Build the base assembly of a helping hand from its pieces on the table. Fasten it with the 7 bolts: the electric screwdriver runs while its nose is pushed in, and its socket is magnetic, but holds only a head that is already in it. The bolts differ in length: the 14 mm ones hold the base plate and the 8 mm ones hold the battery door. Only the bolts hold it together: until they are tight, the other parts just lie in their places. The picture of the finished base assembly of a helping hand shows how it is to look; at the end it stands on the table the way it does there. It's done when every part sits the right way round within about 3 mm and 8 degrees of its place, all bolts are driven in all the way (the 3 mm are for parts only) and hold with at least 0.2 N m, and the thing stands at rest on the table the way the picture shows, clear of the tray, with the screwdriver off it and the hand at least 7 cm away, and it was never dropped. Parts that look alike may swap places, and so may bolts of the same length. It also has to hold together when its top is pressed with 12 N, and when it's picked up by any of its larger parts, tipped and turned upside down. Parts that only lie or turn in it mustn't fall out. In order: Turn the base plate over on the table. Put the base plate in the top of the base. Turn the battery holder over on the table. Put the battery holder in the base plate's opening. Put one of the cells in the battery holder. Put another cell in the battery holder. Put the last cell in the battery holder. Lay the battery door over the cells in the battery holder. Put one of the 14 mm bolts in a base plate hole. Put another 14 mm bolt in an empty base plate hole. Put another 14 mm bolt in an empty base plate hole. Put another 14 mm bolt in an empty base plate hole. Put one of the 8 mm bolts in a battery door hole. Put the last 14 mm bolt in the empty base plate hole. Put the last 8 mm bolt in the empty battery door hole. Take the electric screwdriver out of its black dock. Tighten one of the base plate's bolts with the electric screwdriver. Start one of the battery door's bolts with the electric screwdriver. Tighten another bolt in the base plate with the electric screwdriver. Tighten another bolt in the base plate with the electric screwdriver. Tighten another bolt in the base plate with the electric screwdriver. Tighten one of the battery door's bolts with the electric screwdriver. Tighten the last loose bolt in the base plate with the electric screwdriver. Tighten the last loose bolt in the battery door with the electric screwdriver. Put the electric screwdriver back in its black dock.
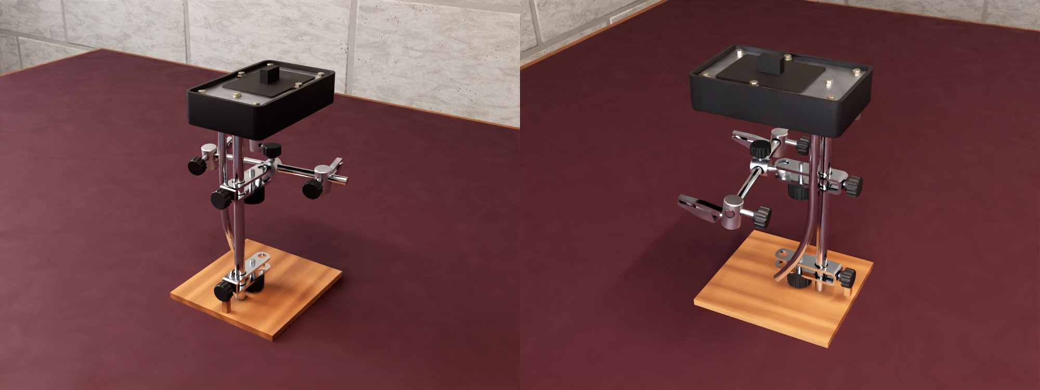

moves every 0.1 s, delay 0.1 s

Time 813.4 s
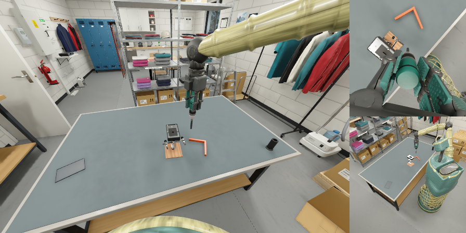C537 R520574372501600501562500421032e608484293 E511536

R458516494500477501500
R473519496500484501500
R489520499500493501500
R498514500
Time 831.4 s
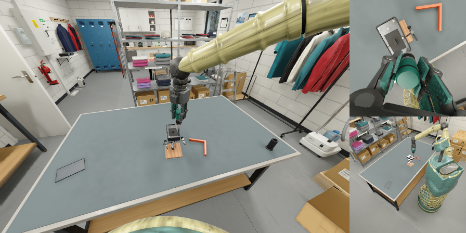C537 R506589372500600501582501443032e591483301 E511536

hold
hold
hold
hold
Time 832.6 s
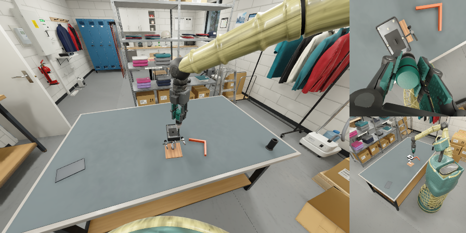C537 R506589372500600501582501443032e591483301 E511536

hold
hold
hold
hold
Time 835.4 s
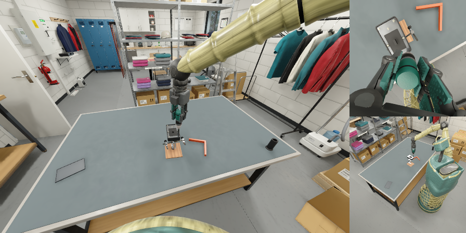C537 R506590372500600501582501443032e582476297 E511536

hold
hold
R500504500
hold
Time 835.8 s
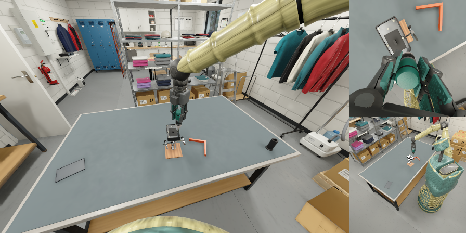C537 R506590372499600501582501443032e582476297 E511536

hold
hold
R500505500
hold
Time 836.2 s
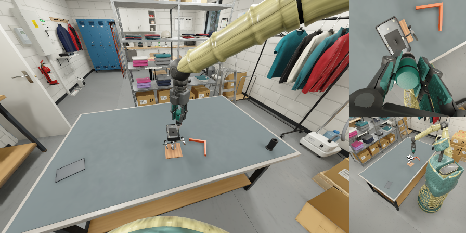C537 R506590372499600501582501443032e582476297 E511536

hold
hold
hold
Re494499500
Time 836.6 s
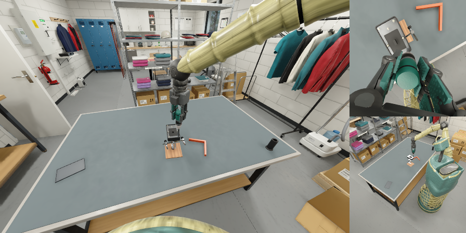C537 R506590372499600501582501443032e582476297 E511536

hold
hold
hold
hold
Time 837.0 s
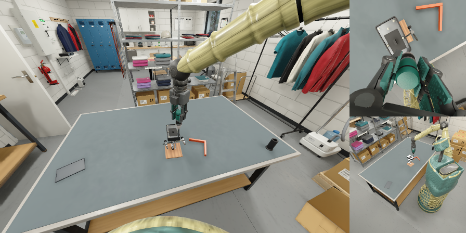C537 R506590372500600501582501443032e581476296 E511536

hold
hold
hold
hold
hold
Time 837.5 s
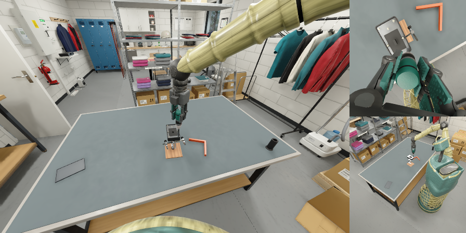C537 R506590372500600501582501443032e581476296 E511536

hold
hold
hold
hold
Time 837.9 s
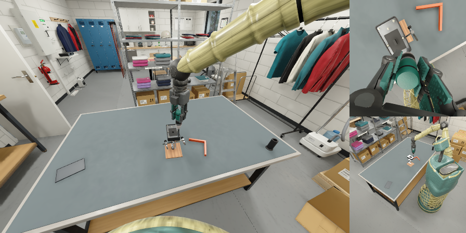C537 R506590372500600501582501443032e581476296 E511536

hold
hold
hold
hold
hold
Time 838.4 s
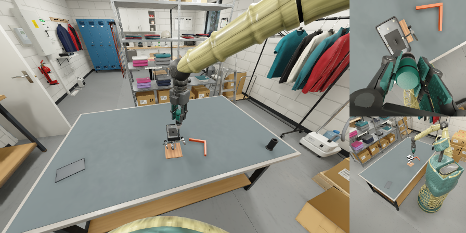C537 R506590372500600501582501443032e581476296 E511536

hold
hold
hold
hold
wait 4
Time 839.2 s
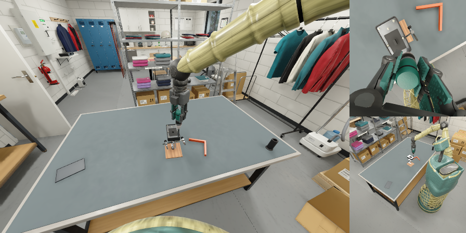C537 R506590372500600501582501443032e581476296 E511536

hold
hold
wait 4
R500501500
R500495500
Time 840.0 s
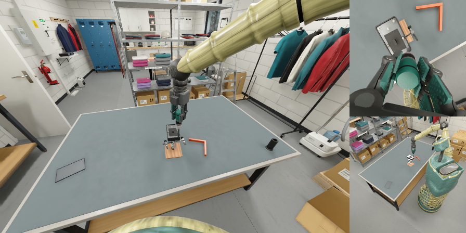C537 R506590372500600501582501443032e581476296 E511536

R500491500
R500487500
R499485505
R497488513
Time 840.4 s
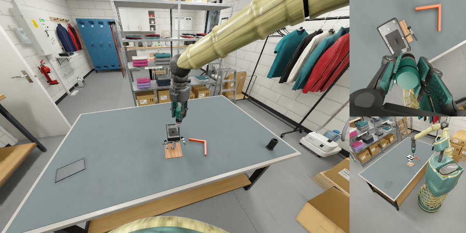C537 R506585372500600501582501443032e581475294 E511536

R496494520
R496499521
R497500514
R498499505
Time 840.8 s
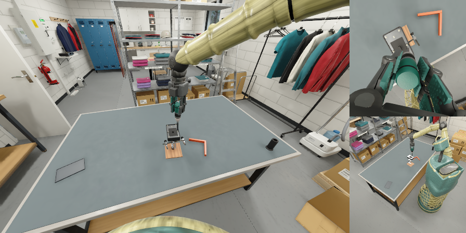C537 R505584380500600500582500443032e580477298 E511536

hold
hold
hold
hold
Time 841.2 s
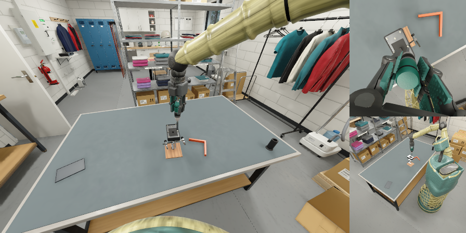C537 R505584380500600501582501443032e579477299 E511536

R500499500
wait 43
R501503502
R501508504
R501509503
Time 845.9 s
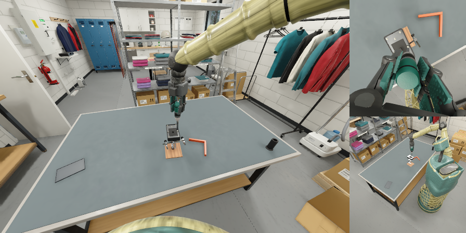C537 R505585381500600501582501443032e579478300 E511536

R500507501
R500504500
hold
R500502500
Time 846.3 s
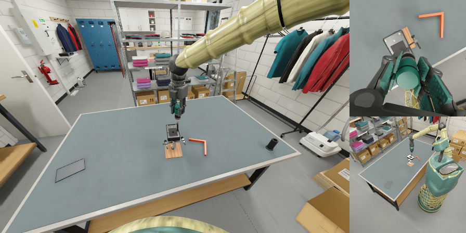C537 R505588382500600501582501443032e578479301 E511536

R500505500
hold
hold
hold
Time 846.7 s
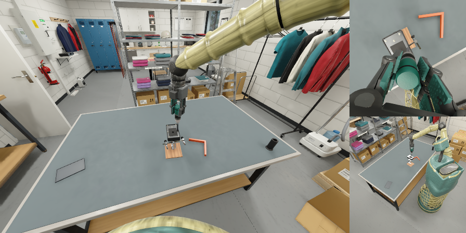C537 R505589382500600501582501443032e578479301 E511536

hold
R500503500
hold
hold
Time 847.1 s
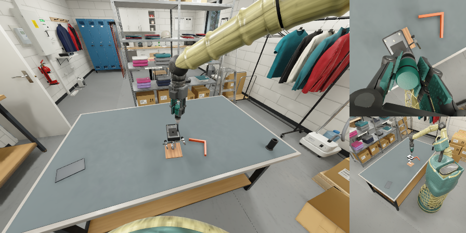C537 R505589382500600501582501443032e578479301 E511536

hold
hold
hold
hold
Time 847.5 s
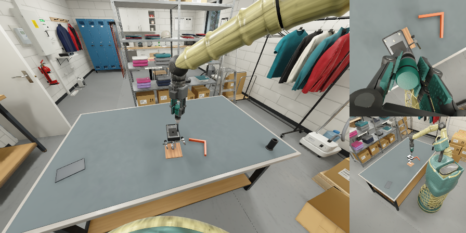C537 R505589382500600501582501443032e578479301 E511536

hold
hold
hold
R500501500
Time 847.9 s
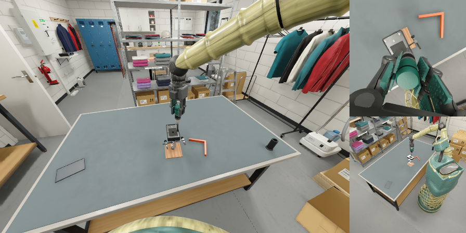C537 R505589382500600501582501443032e578479302 E511536

R500499500
R500499500
hold
hold
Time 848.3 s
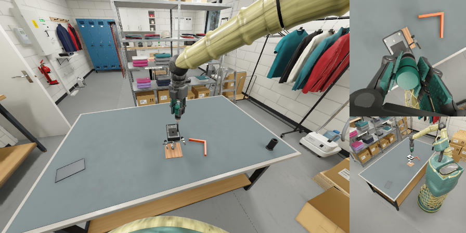C537 R505588382500600501582501443032e579479301 E511536

hold
hold
hold
Re491495496
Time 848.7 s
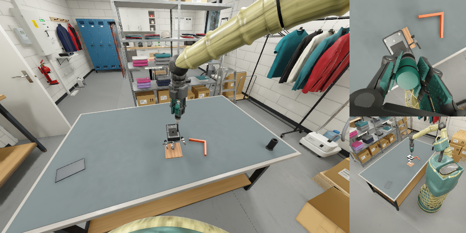C537 R505588382500600501582501443032e579479301 E511536

hold
R499499499
hold
hold
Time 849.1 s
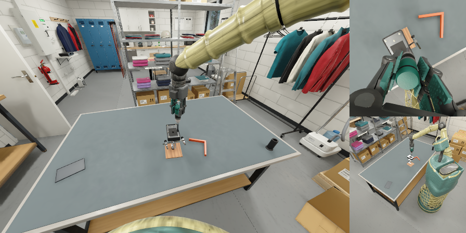C537 R505588382500600501582501443032e577478300 E511536

hold
hold
hold
hold
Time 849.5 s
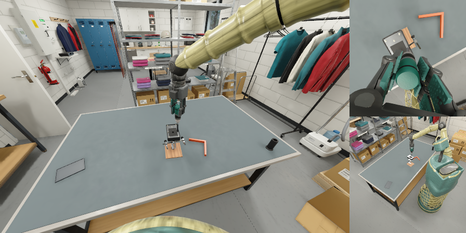C537 R505588382500600501582501443032e576478300 E511536

hold
hold
hold
hold
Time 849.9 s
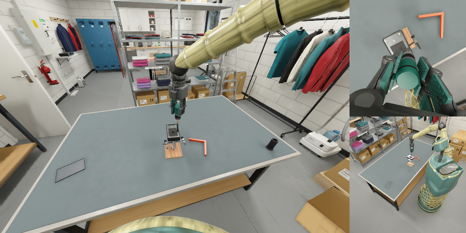C537 R505588382500600501582501443032e576478300 E511536

hold
hold
hold
hold
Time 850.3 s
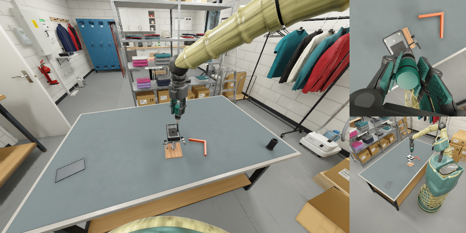C537 R505588382500600501582501443032e576478300 E511536

hold
hold
hold
hold
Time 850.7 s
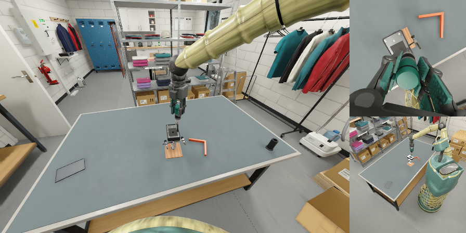C537 R505588382500600501582501443032e576478300 E511536

hold
hold
hold
hold
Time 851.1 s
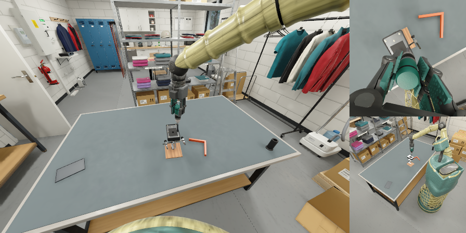C537 R505588382500600501582501443032e576478300 E511536

hold
hold
hold
hold
